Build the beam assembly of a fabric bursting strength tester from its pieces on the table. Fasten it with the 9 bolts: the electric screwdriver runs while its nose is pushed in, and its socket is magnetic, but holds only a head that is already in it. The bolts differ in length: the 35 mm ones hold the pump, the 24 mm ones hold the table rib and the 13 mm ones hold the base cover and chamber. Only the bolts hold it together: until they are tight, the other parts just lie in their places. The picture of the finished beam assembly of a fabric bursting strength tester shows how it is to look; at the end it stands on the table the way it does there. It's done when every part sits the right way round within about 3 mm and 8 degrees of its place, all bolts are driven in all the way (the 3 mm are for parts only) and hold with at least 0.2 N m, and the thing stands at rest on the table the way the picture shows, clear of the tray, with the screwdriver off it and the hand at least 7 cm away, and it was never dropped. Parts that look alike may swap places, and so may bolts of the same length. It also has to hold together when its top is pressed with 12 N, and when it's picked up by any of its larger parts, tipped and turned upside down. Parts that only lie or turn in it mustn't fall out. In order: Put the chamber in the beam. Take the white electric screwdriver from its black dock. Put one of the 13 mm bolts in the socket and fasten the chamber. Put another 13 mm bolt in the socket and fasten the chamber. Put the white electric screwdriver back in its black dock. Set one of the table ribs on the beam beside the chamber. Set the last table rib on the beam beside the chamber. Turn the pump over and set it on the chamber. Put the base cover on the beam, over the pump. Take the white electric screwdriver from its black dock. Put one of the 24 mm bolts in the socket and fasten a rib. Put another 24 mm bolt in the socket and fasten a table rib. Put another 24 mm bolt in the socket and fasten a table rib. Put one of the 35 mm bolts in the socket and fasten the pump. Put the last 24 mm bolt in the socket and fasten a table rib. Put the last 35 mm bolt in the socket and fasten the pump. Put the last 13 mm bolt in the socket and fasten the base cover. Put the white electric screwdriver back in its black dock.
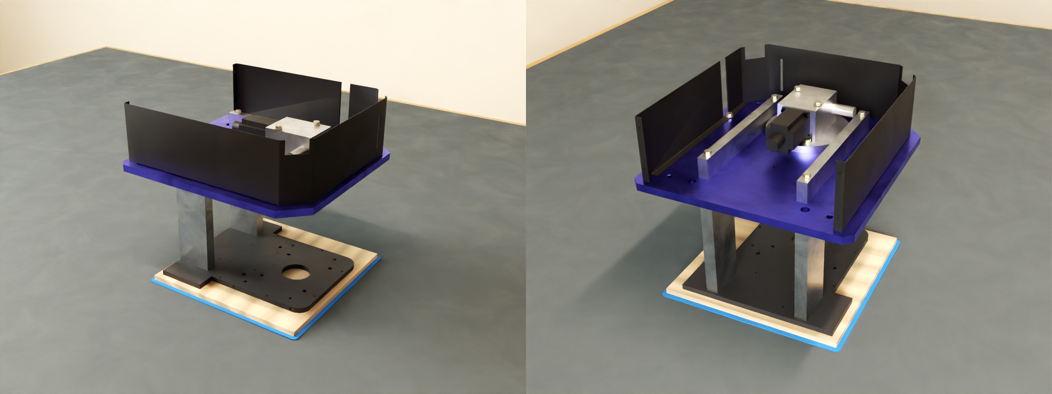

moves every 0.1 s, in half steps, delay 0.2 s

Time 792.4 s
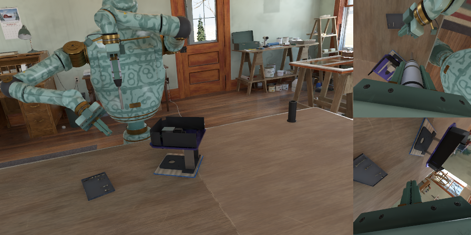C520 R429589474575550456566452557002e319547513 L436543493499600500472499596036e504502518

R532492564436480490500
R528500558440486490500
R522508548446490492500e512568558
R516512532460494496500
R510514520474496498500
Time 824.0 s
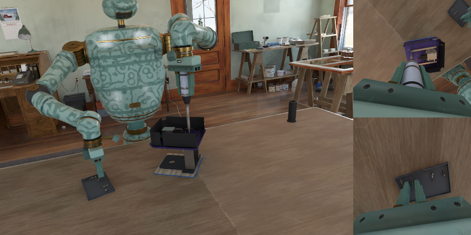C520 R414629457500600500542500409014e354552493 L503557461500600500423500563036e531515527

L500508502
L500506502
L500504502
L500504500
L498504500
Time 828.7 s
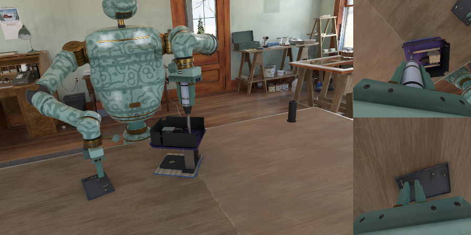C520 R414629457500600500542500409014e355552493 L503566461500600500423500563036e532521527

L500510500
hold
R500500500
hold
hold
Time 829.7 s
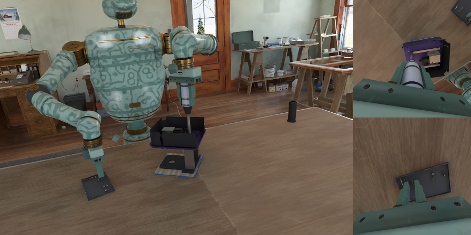C520 R414629457500600500542500409014e354552493 L503566461500600500423500563036e532521527

hold
hold
hold
L500508500
hold
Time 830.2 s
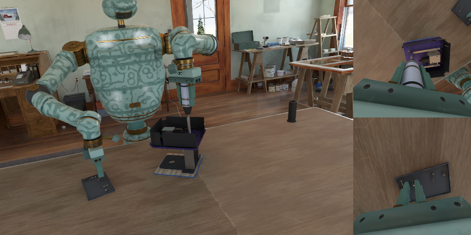C520 R414629457500600500542500409014e354552493 L503566461500600500423500563036e532521527

L500510502
hold
hold
L500508500
hold
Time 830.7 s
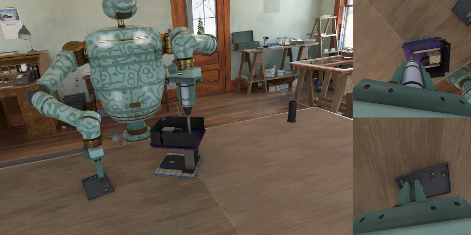C520 R414629457500600500542500409014e354552493 L503567461500600499423500563036e532521527

L500508500
hold
L500510500
hold
hold
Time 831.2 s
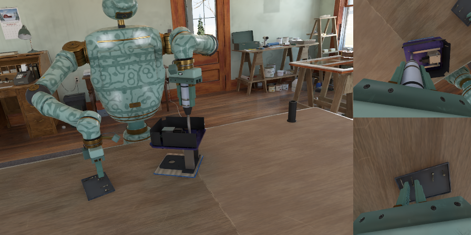C520 R414629457500600500542500409014e354552493 L503567461500600500423500563036e532521527

hold
hold
L500510502
hold
hold
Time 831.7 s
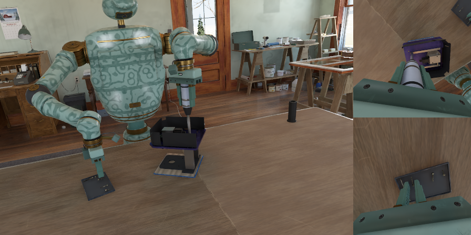C520 R414629457500600500542500409014e354552493 L503567461500600500423500563036e532521527

hold
hold
hold
L498508500
hold
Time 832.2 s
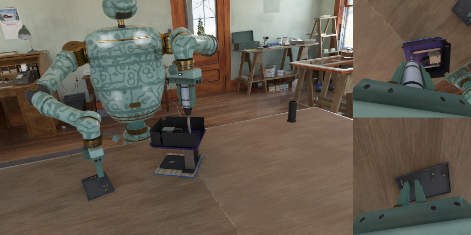C520 R414629457500600500542500409014e354552493 L503567461500600500422500563036e532522527

hold
hold
hold
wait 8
L500504500
L500498500
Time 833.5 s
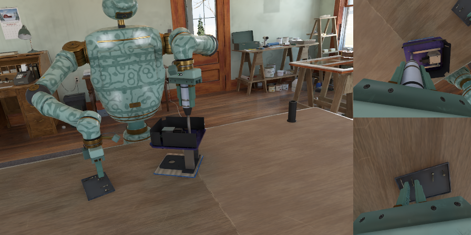C520 R414629457500600500542500409014e354552493 L503567461500600500422500563036e531521527

L498488500
L498476500
L498458502
L500448502
L502456502
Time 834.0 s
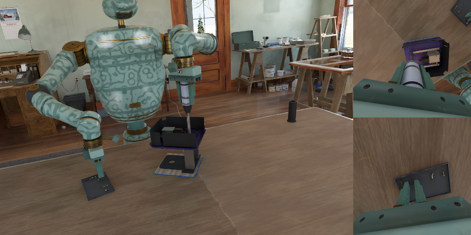C520 R415629457500600500542500409014e354552493 L503562460499600500423500563036e531518527

L500466502
L500480502
hold
hold
hold
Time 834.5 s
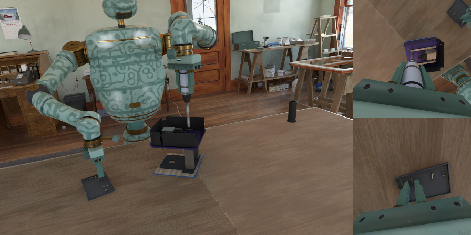C520 R415629457500600500542500409014e354552493 L503555461499600500423500563036e531514527

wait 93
R500502502500500500496
R500508502
R500512502500502500500
R500514500
R500512502
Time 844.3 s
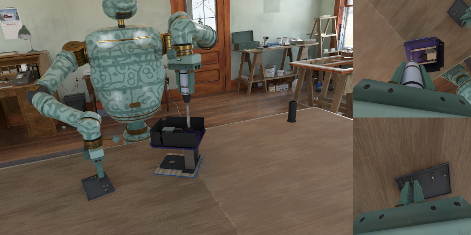C520 R415630457500600500542500409010e355553493 L503555461499600500423500563036e531514527

R500510502
R500508502
R502504500
R502502500
hold
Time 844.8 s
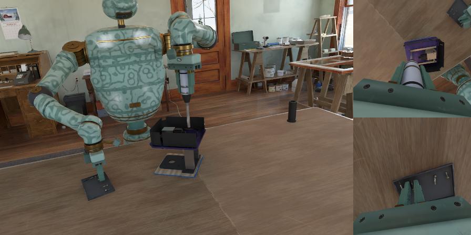C520 R415633457500600500542500409010e356555494 L503555461499600500423500563036e531514527

hold
R500500502500500500496
hold
hold
hold
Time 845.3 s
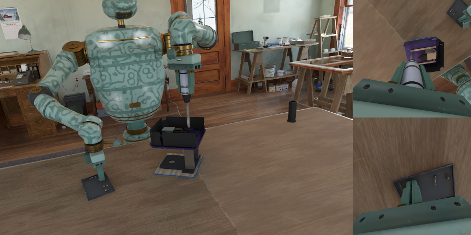C520 R415633457499600500542500409003e356555494 L503555461499600500423500563036e531514527

R498500500
R494502498
R492502498
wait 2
R496502500500500500495
hold
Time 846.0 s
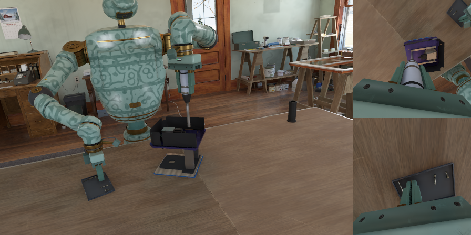C520 R414633457500600500542500409003e356555494 L503555461499600500423500563036e531514527

hold
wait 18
R500498502 L500494500
R500494502 L500490502
R500484502500502500500 L496482504
R502474502500506498500 L490468508
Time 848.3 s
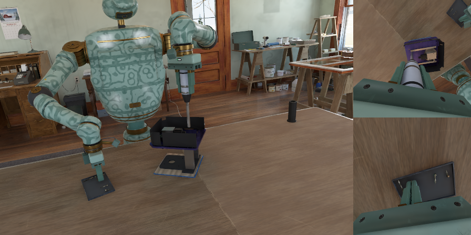C520 R414633457500600500541501409002e355554494 L503554461499600500423500563036e531514527

R502466502500516494500 L480456514
R504462506502528488500 L468448522
R510460510504540482500 L458446530
R514462512508552478500 L450450536
R518466516510558476500 L444458540
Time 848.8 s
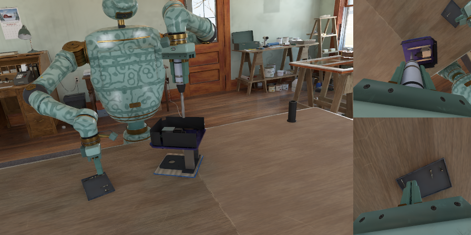C520 R415624458508600501521499402002e350551494 L497544465500600500423500563036e530506528

R522468518512560474500 L440464542
R524468522516560474500 L438470546
R526470522518560474500 L436476548
R526470524522560474500 L436482550
R524472526524556474500e470496510 L436486550
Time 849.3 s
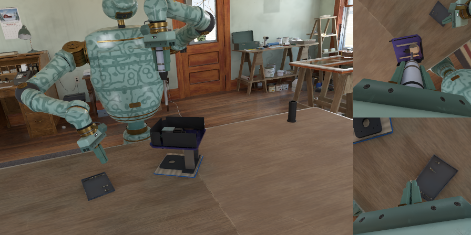C520 R421615463532595501466513407002e341550497 L480535477500600500423500563036e529497529

R524474526526554474500 L436490548
R524474524530554474500 L434496548
R526474524532554474500 L434504546
R528476526536552474500 L440518544e478504486
R528476528538548476500 L450526538
